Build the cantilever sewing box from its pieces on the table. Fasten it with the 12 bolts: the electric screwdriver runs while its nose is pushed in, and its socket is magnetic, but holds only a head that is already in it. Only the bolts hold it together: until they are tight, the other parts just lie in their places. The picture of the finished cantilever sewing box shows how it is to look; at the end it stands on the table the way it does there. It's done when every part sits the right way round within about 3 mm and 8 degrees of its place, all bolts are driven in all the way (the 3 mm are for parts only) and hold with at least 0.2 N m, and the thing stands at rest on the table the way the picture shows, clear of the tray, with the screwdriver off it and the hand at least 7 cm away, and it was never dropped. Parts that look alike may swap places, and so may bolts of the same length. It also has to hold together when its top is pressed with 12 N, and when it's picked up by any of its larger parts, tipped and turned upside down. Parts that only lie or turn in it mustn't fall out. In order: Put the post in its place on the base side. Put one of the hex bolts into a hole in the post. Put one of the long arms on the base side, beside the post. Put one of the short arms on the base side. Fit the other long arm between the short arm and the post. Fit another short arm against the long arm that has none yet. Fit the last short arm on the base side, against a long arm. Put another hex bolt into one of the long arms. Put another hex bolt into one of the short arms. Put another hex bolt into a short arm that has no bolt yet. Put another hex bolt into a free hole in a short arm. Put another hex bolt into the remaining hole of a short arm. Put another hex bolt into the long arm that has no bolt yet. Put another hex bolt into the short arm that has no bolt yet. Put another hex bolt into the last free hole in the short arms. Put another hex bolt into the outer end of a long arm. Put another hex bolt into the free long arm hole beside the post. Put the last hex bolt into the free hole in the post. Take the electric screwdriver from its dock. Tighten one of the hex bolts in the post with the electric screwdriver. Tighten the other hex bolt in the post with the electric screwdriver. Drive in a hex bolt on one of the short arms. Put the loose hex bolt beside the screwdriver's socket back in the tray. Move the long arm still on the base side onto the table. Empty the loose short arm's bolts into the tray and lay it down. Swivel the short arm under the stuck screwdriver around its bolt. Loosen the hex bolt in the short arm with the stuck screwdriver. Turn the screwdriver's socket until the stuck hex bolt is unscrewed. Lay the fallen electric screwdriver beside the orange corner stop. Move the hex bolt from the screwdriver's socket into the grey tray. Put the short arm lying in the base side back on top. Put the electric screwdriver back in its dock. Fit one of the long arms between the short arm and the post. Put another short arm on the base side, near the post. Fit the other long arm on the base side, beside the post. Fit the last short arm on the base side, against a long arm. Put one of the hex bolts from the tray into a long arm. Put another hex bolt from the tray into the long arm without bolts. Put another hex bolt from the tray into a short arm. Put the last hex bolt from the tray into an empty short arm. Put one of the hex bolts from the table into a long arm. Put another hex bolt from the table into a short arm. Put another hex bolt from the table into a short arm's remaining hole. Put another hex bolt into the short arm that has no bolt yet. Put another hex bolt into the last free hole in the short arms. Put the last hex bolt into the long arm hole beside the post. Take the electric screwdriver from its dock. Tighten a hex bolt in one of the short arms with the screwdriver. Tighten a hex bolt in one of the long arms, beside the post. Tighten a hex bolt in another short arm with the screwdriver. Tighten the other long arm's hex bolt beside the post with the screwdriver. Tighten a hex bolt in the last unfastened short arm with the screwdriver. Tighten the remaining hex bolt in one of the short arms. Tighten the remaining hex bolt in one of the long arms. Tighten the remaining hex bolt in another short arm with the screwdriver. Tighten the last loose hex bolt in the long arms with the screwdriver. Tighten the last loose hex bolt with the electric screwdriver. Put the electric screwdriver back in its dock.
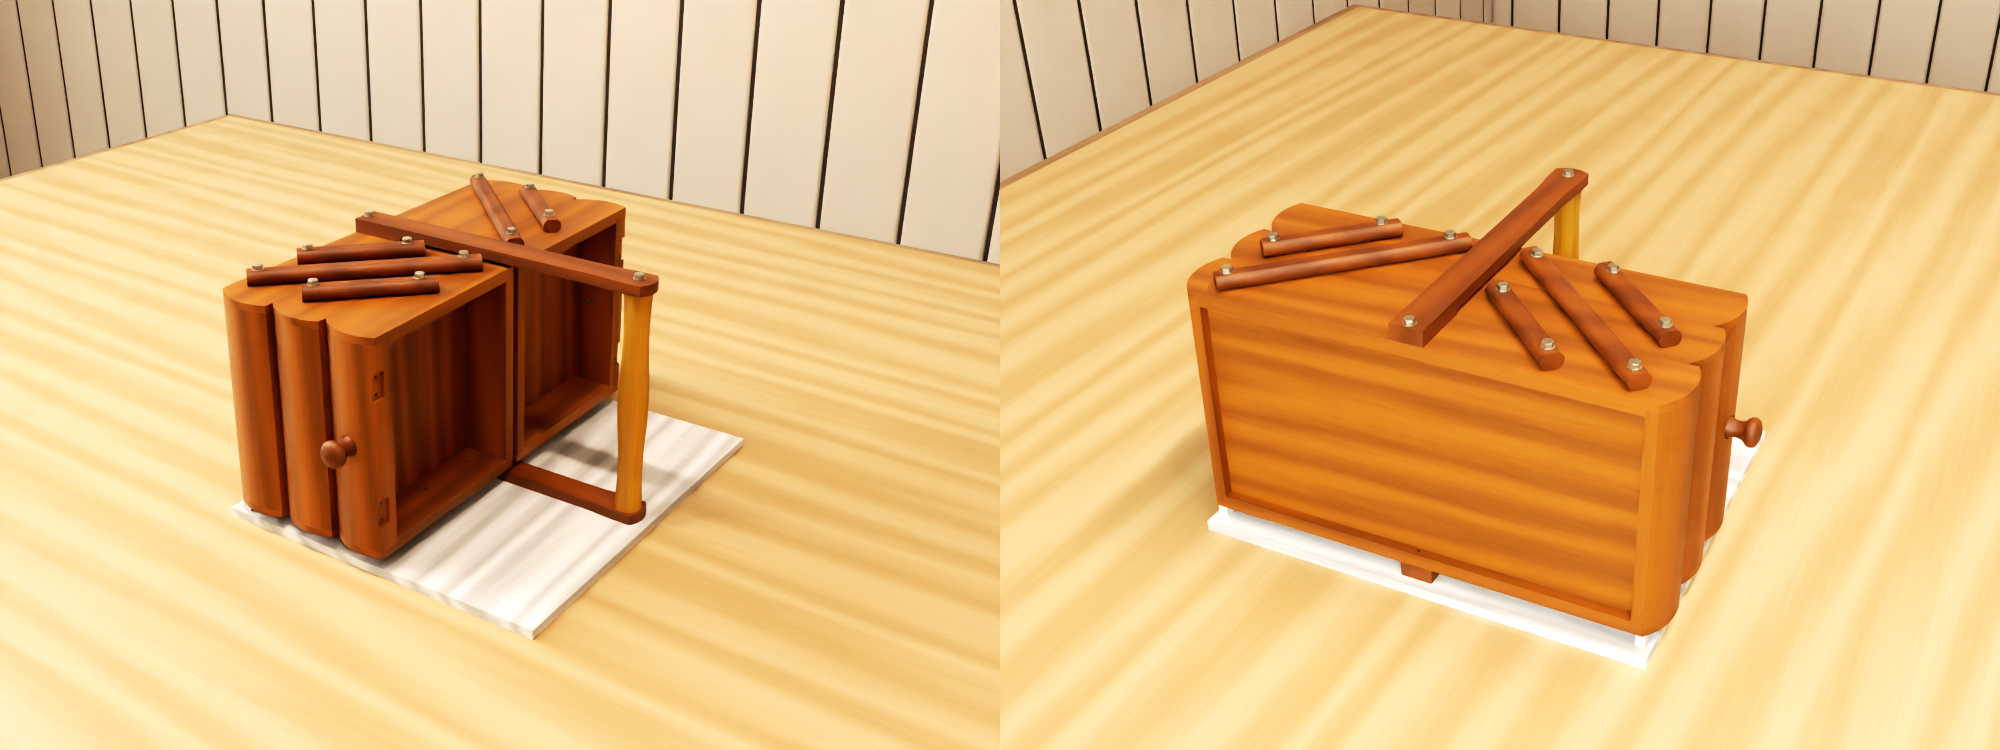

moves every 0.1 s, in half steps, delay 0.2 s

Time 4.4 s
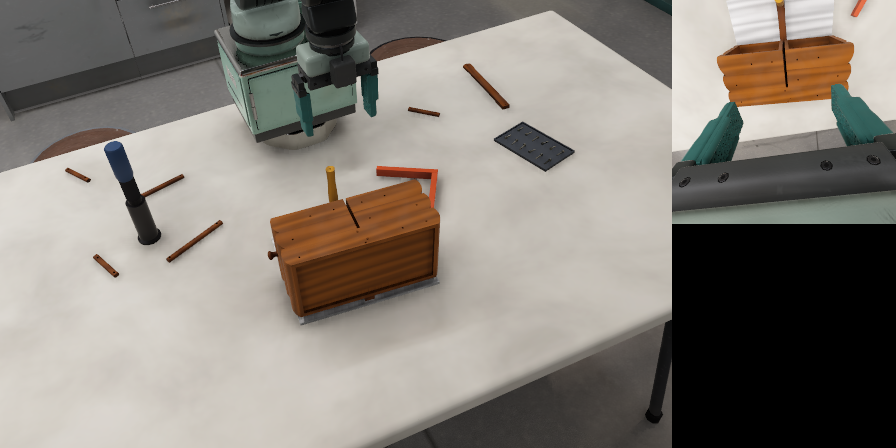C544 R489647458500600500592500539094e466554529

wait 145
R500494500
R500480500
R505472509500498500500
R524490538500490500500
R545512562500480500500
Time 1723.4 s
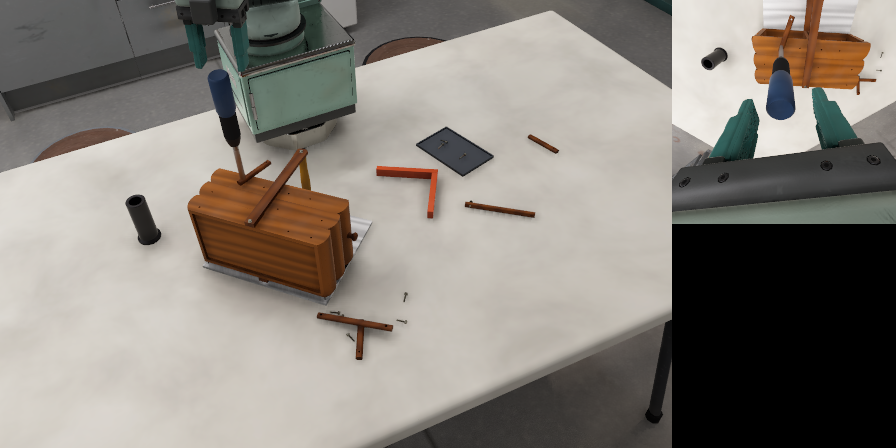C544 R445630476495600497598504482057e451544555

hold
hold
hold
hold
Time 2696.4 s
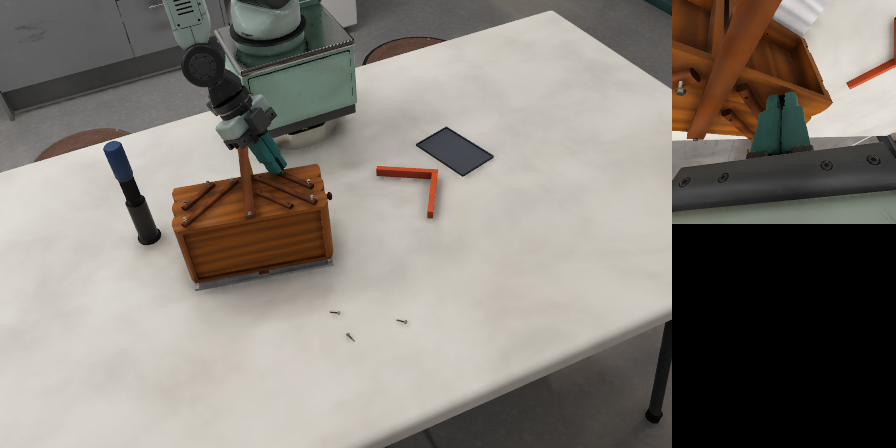C544 R458689482543588482557489582006e424561522

R500500500
hold
hold
hold
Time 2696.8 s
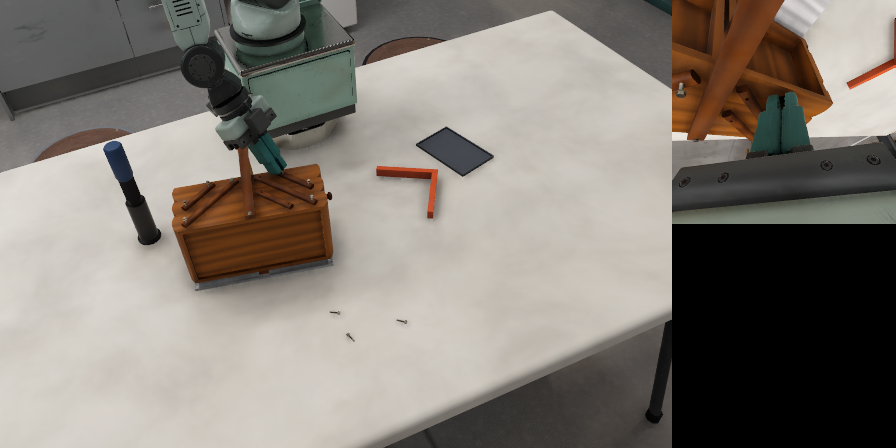C544 R458689482543588482557489582006e424561522

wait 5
R500500500499500501500
R503502500498500504500
R503502500500500506500
hold
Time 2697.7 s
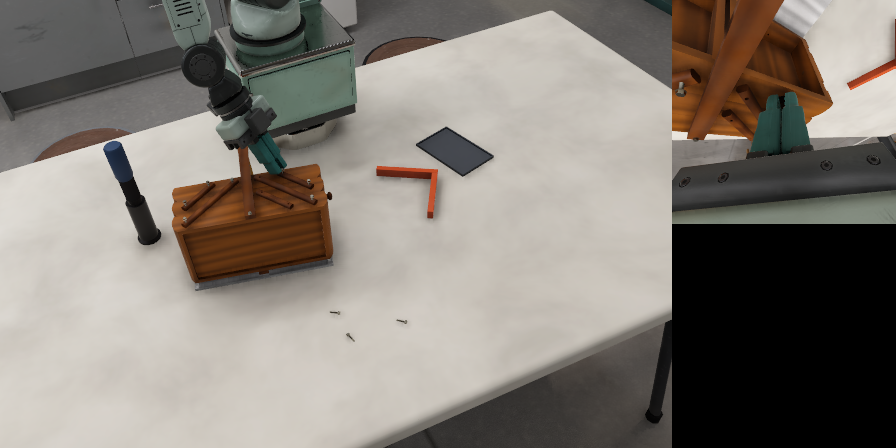C544 R458689482542589481557491582006e424561522

hold
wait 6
R503502500503500497500
R504502499504500496500
hold
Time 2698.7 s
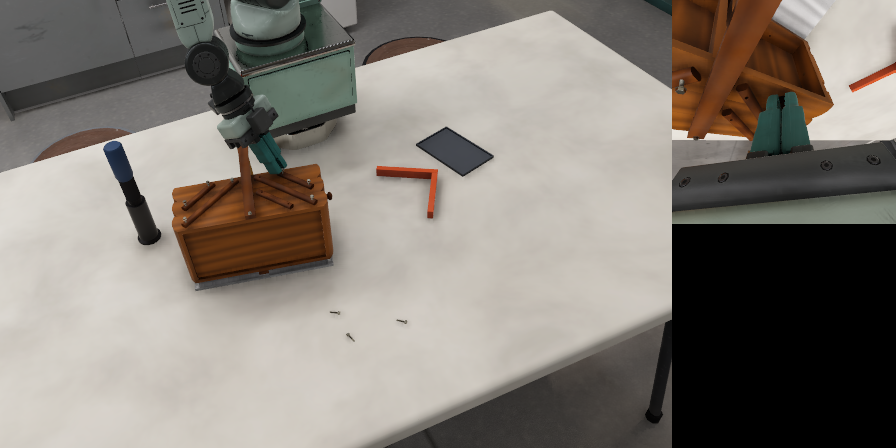C544 R458689482540590481557491582006e425561522

hold
hold
hold
Re486504500
hold
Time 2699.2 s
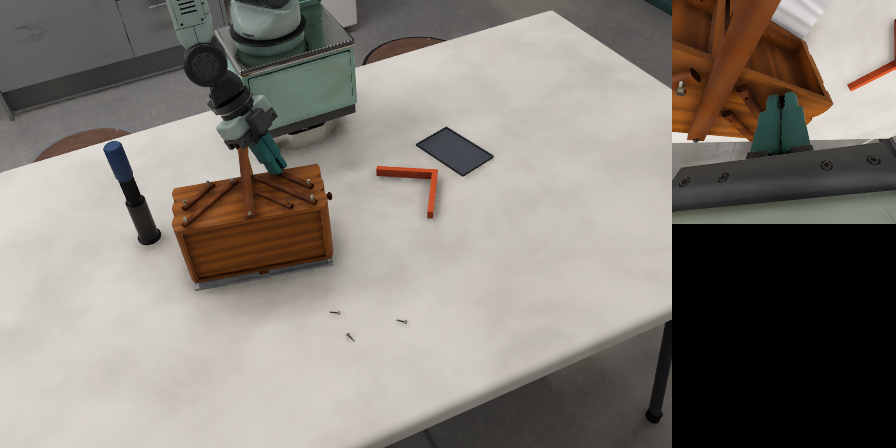C544 R458689482541589483557489581006e426561521

hold
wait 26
R504502499500500500515
R504502499500500500507
hold
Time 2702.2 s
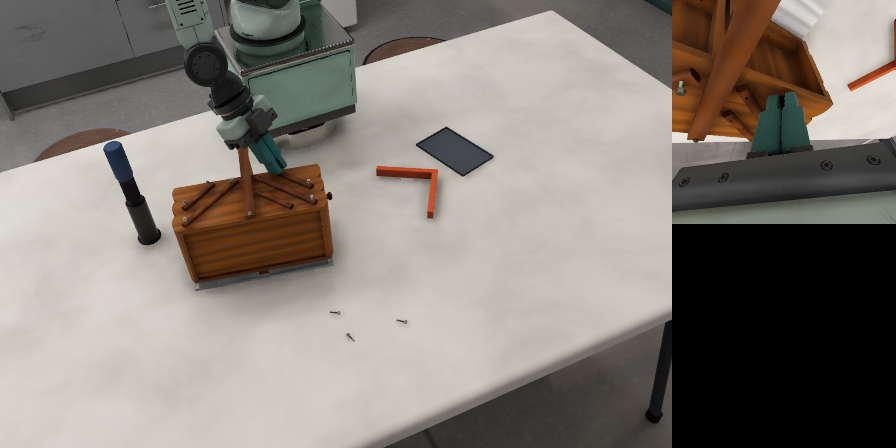C544 R458689482541589483557489581006e425561522

hold
hold
hold
R500490500
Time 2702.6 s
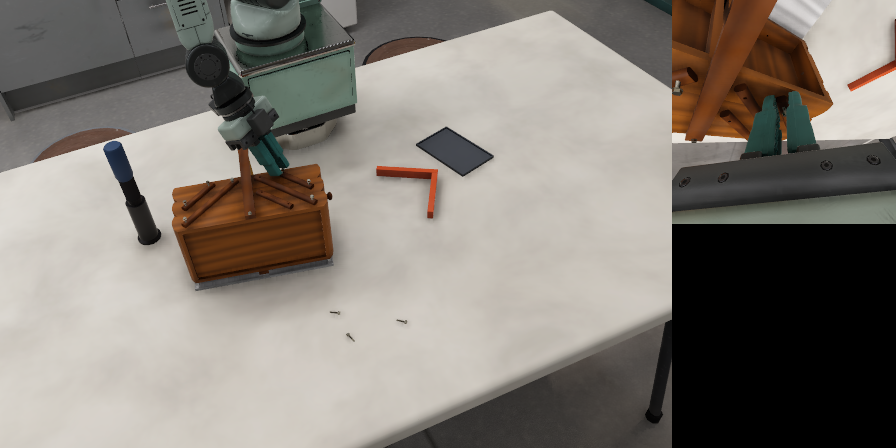C544 R459689481541589483557489581013e425561521

R500472500
R506462483501496504500
R520458454504490510500
R531464430507488516521
